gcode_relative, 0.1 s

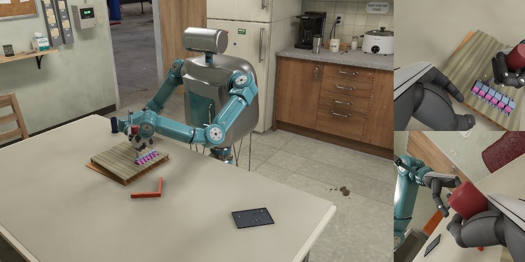R 453 -47 169, -50 87 -3, 87 49 -6, 0, tips 34 65 101, 20 39 66, 6 39 65. L 510 35 179, -66 -34 -68, -74 44 50, 14, tips 15 -26 124, 15 -68 125, 7 -44 74. Base. Camera 1216 1248 899, -58 -69 -43, -76 65 -3

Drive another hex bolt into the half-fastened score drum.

T1 G91 G1 X-0.2 Y0.2 Z-0.5
T2 G91 G1 X0.0 Y0.0 Z0.0 A0.0 B0.0 C0.0 S14.2
